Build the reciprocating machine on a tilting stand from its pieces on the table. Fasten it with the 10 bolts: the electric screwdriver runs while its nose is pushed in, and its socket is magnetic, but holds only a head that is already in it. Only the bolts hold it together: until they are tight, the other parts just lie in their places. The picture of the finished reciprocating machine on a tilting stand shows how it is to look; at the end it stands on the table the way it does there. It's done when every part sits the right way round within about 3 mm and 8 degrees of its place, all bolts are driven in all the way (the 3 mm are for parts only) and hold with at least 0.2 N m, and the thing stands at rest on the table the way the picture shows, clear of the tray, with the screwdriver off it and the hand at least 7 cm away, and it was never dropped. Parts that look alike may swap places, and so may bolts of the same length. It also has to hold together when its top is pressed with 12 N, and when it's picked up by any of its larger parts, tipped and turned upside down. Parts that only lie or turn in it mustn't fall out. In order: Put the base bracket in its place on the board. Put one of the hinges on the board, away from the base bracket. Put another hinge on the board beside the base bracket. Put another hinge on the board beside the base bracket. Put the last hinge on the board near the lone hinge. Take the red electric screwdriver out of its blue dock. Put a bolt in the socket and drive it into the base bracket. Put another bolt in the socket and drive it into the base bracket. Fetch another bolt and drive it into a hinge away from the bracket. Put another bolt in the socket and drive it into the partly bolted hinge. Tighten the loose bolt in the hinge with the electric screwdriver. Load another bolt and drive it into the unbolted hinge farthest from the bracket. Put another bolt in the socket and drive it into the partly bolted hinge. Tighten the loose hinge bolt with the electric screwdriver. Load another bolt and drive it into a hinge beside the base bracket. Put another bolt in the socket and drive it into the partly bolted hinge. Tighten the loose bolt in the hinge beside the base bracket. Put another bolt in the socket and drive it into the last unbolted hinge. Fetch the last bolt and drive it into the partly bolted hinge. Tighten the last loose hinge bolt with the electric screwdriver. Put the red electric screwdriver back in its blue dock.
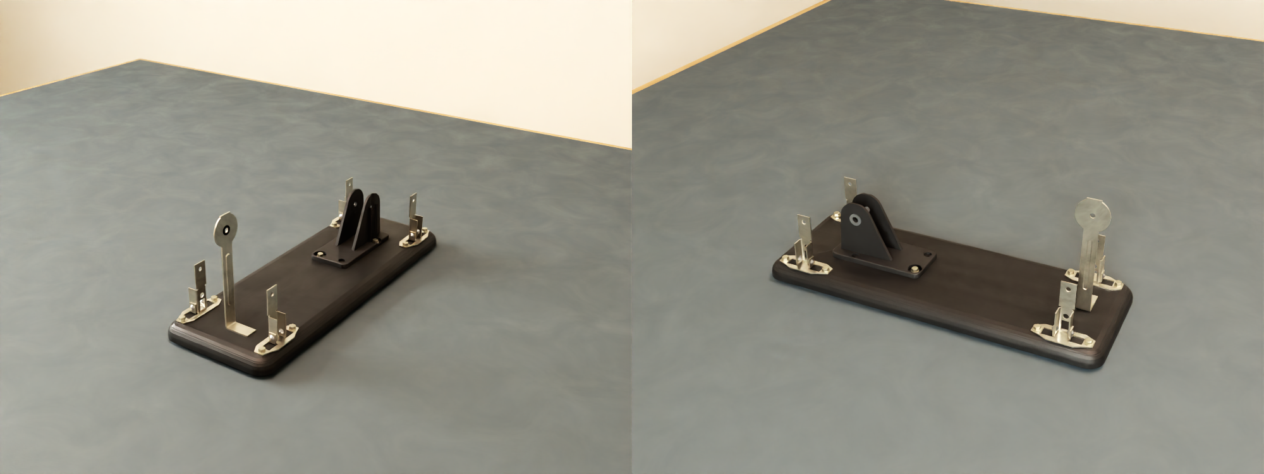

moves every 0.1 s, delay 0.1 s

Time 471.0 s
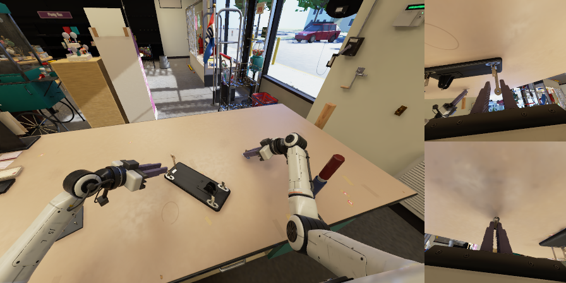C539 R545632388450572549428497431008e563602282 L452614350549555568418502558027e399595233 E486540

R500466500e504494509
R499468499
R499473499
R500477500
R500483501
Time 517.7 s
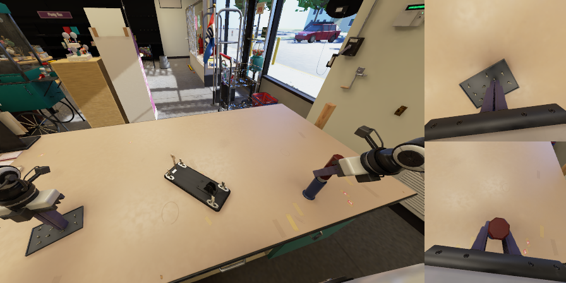C539 R605610337493586550599502511030e630573235 L366640298497599490598505521001e375565229 E486540

R500462501 L519480505506505495500
R499457501 L539489511512510490500
R499457500e508482516 L550496513516513488500
R500458500 L552498513517514487500
R500463499 L552499514518514487500
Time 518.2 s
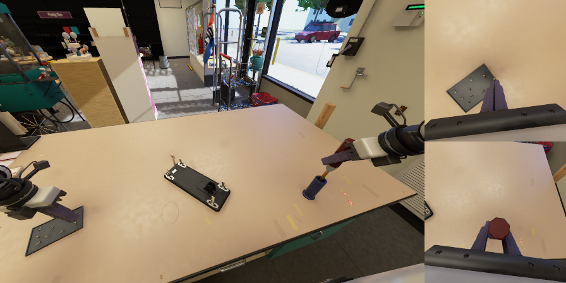C539 R605594337493586550599502511030e633567242 L378633302506600503599494510001e372563222 E486540

R500468500 L552498515519514488500
R499476500 L552497514520513489500
R499483500 L550497512521513490500
R500490500 L550498512521512490500
L552498513522511491500
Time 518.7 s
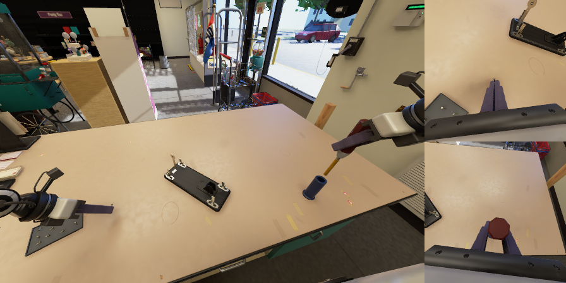C539 R605576337493586550599502511030e635560249 L409633311534588535593474475001e372565213 E486540

R500499500 L553498513523510492500
L552498511523509493500
L551498510524509494500
L551496510524508494500
L549495510523506495500
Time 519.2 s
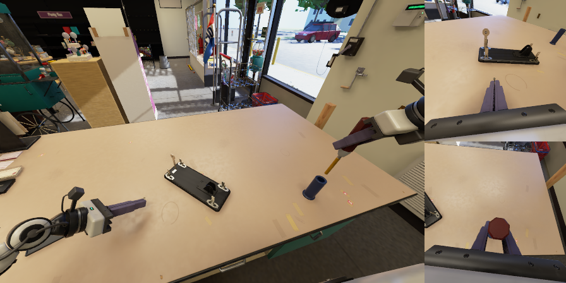C539 R605575337493586550599502511030e635560249 L439632319554561559582480446001e378576209 E486540

L545496510522505496500
L539496508520504497500
L532496506517503497500
L524497504512502498500
L516498503509501499500
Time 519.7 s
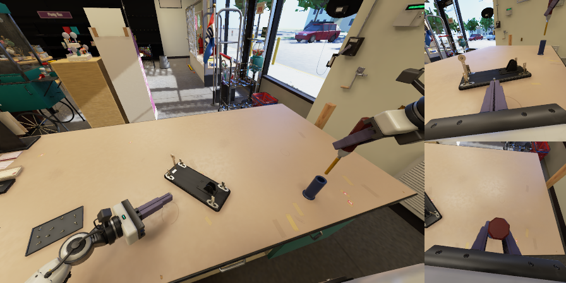C539 R605575337493586550599502511030e635560249 L462629325563530571575497434001e395596206 E486540

L509499501505501500500
hold
hold
hold
hold
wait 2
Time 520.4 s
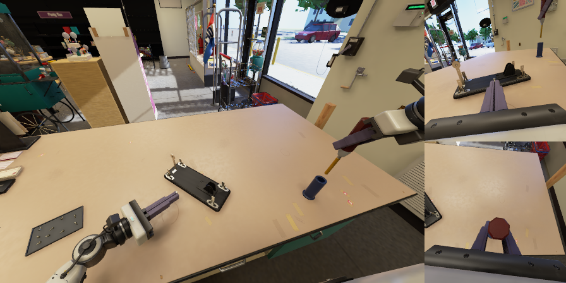C539 R605575337493586550599502511030e635560249 L467629326564524573575502433001e401601205 E486540

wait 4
R500494500
R500488499
R499486499
R499489499
R500493500
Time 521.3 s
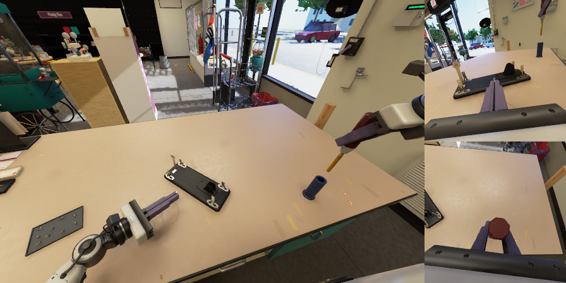C539 R605571337493586550599502511030e635558251 L467629326564524573575502433001e401601205 E486540

R500497500
hold
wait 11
R500497500
R500485500
R499471500
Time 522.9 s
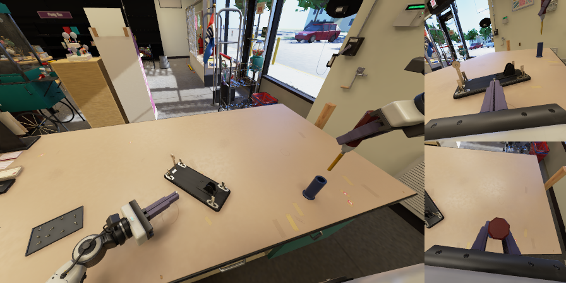C539 R605570337493586550599502511030e635557251 L467629326564524573575502433001e401601205 E486540

R499460499
R500455500
R499455502501499501500
R497459504503499501500
R494467510506499502500
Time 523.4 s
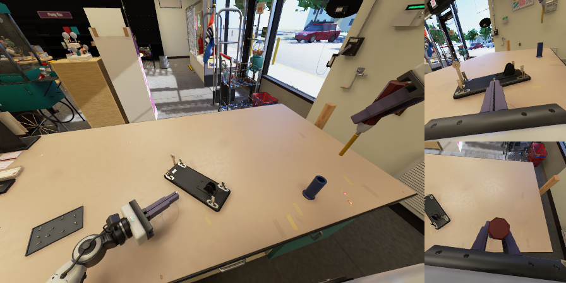C539 R604551337492586550599502512030e636543259 L467629326564524573575502433001e401601205 E486540

R490476516508499504500
R491485515508499504500
R493490511506499503500
R497495505504499501500
R499498501
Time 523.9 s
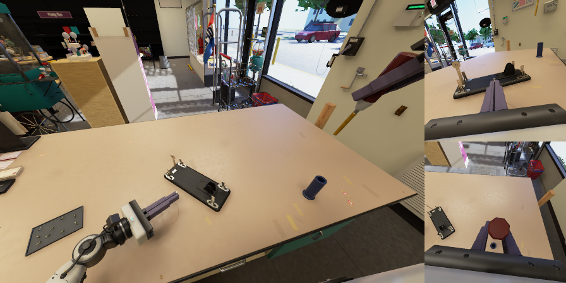C539 R600537344486579560599506514030e636537261 L467629326564524573575502433001e401601205 E486540

hold
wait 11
R500498500
R500492499
R500487499
R500488499
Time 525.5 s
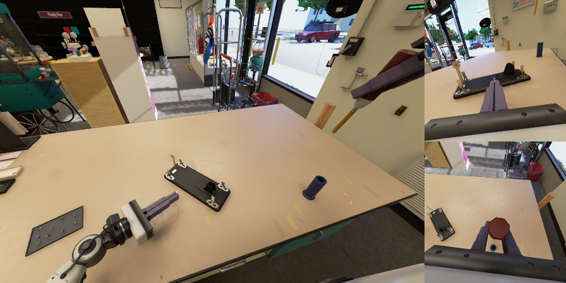C539 R600536345486578561599506515030e636537261 L467629326564524573575502433001e401601205 E486540

R500491500
hold
hold
hold
hold
hold
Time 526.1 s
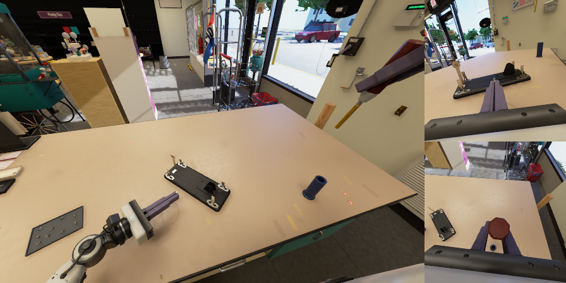C539 R600532345486578561599506515030e636534262 L467629326564524573575502433001e401601205 E486540

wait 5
R499501500500500501500
R499503501
R499505502499500501500
R498507503499499501500
R497509504499499501500
R496510505499499502500
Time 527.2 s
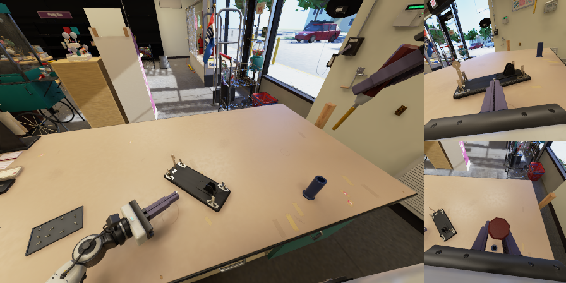C539 R599535346484579560598508516030e636535262 L467629326564524573575502433001e401601205 E486540

R495512505
R494514505500499502500e500510501
R492515506499498503500 Le501502500
R490515507499498503500e499508503
R488518507499497502500 Le504498500
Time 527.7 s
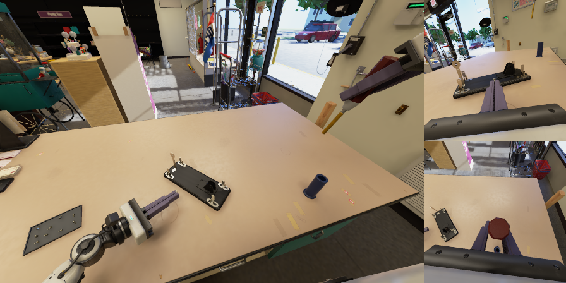C539 R596541349480579558598512518030e636537261 L467627326564524573575502434001e400600205 E486540

R486520508499497503500e498511505
R483520508498497503500e497510507 Le503497500
R480519508498496504500e497510507
R478518507498495503500e497506506
R477520507498495503500e497506506
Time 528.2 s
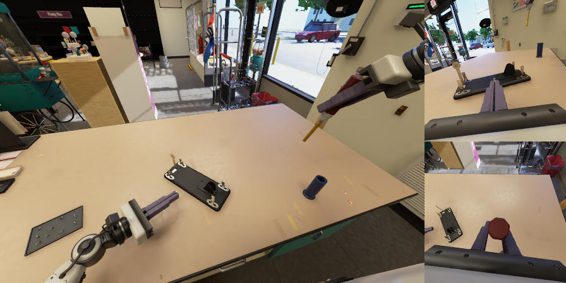C539 R587553353472579554596518523030e635543264 L467628326564524573575502433001e401601205 E486540

R476517507499496503500e498503506 Le500501500
R477515505499496503500e497503507
R477513504498495503500e495507510 Le498501501
R472515504498494503500
R465517504498494503500e490514518
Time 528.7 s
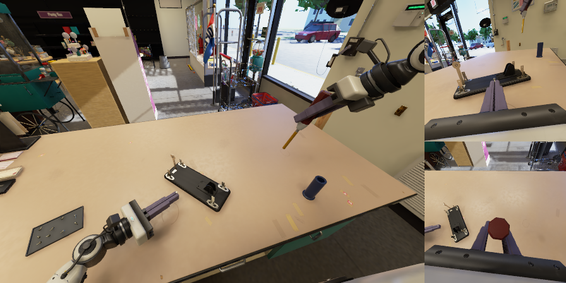C539 R574563357463579548592524531030e633546269 L467629326564524573575502433001e401601205 E486540

R461517504498493504500e490509518
R461516502498493504500e490505517
R462514500497493504500e491503516
R464513499497493503500e491499514
R466512498498493503500e492498513
